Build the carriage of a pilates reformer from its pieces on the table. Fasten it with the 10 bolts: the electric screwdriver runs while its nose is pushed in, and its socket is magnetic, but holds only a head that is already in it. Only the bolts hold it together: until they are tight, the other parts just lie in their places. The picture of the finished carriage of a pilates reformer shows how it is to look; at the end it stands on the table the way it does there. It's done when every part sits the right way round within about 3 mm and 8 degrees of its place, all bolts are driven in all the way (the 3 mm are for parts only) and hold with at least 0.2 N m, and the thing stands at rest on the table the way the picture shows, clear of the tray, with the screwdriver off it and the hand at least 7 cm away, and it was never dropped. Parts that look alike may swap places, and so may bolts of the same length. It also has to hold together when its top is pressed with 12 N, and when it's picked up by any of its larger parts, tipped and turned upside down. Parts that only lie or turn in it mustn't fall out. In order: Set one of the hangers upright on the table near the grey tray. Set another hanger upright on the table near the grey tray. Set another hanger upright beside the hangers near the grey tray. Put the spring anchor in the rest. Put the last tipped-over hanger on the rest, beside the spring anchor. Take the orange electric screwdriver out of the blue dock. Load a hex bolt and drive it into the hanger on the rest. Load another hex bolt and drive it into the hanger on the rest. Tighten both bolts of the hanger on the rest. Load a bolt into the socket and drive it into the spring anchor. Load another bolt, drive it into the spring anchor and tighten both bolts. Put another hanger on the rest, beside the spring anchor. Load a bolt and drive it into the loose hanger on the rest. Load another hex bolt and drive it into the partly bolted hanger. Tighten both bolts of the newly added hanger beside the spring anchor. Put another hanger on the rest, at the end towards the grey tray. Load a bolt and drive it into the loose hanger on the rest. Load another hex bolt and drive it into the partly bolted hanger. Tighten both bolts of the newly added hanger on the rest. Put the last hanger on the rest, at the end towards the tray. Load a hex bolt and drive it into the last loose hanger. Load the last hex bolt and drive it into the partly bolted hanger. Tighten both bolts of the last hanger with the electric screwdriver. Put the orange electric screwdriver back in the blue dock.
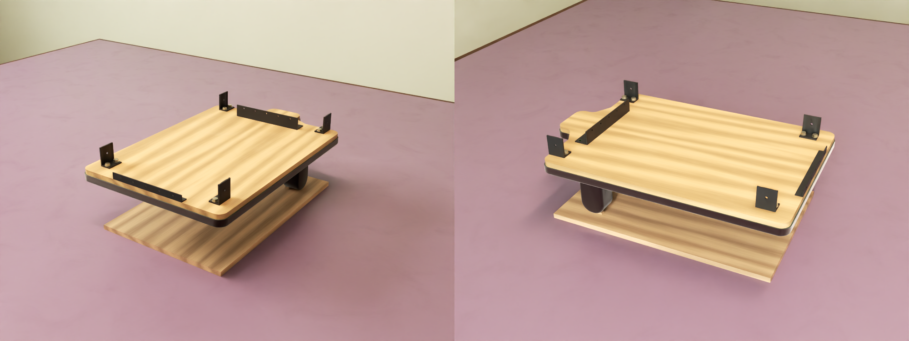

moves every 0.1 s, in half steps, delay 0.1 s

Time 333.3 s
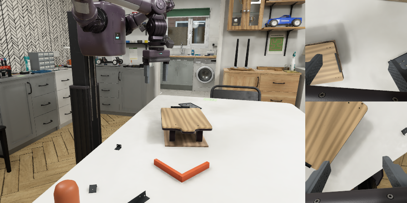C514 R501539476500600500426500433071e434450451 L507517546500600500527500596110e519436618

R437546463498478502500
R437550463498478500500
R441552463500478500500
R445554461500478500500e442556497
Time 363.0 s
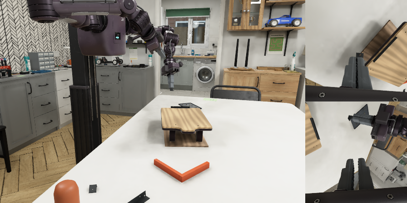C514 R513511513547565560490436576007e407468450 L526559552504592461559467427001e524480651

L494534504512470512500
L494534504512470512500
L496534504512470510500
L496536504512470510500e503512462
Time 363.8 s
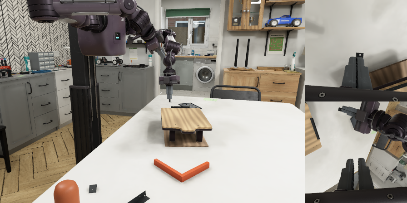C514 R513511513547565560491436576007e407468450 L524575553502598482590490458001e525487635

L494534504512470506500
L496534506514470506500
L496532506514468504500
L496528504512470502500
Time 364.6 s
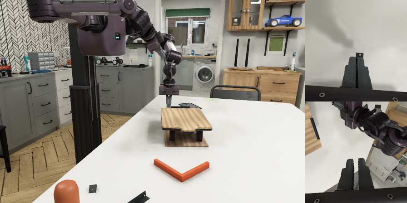C514 R513511513547564560491436576007e407468450 L524588554500600499600500496001e523494624

hold
hold
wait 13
L498500502
L500506502
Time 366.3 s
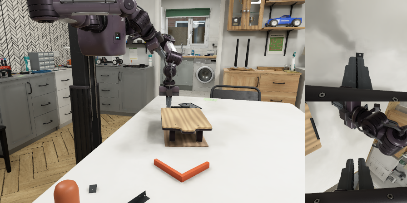C514 R513511513547564560490436576007e407468450 L523588554500600500600500499001e523495624

L500512500
L500518500
L500522502
L500518502
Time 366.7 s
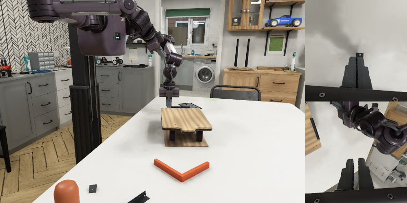C514 R513511513547564560490436576007e407468450 L524591554500600500600500499001e522496623

L500510500
L498504502
L498502502
hold
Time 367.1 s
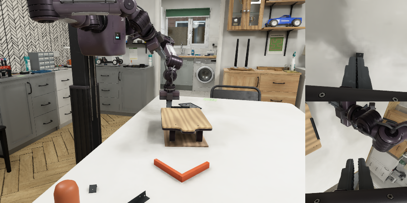C514 R513511513547564560490436576007e407468450 L524594554500600500600500499001e521497622

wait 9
L498502502500500500514
L498502502500500500509
hold
hold
hold
hold
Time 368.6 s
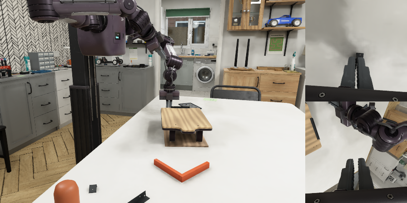C514 R513511513547564560490436576007e407468450 L524594554500600500600500499010e521498622

L498496502
L498492502
L500482502
L500468502
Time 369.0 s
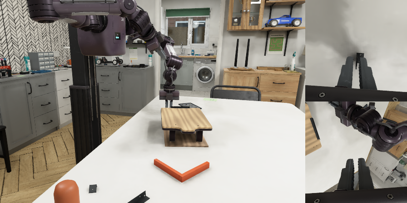C514 R513511513547564560490436576007e407468450 L524594554500600500600500498010e522497622

L498454502e512468502
L498438502e518446498
L500426502e520430496
L498420502e518424496
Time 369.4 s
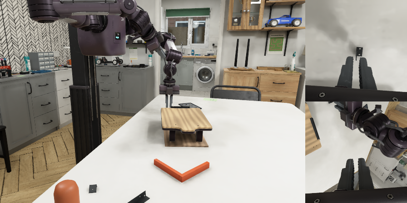C514 R513511513547564560490436576007e407468450 L524582553500600500600500498010e525486623

L498420502e514422496
L498420504e510418496
Re504498500 L498420504e504416496
L498422504e498418496
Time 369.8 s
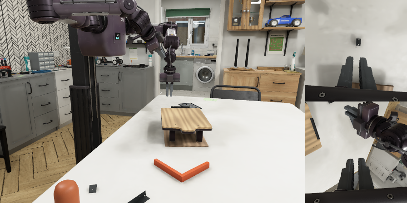C514 R513511513547564560491436576007e407469450 L524567553500600500600500499010e527473623

L498432502e494422496
L496452504e492442494
L500466502e494460496
hold
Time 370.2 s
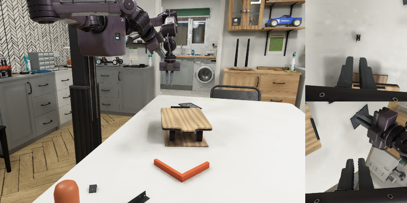C514 R513511513547564560490436576007e407468450 L524551554500600500600500499010e526454623

L498498504
hold
hold
hold
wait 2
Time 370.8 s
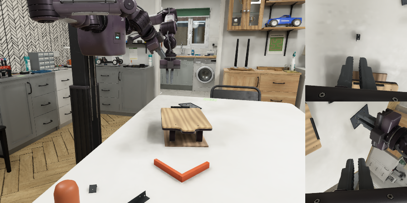C514 R513511513547564560490436576007e407468450 L524551554500600500600500499010e526454623

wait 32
B500499500
B500495498
B501489496
B502482494
B502475492
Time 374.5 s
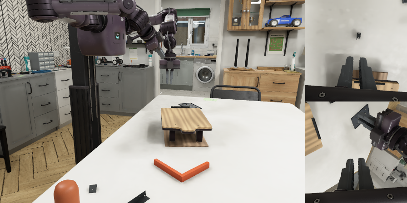C514 R512511510548565559491436577007e404468446 L523551551500600500600500498010e526454617

B502469490
B503464489
B503460487
B503455485
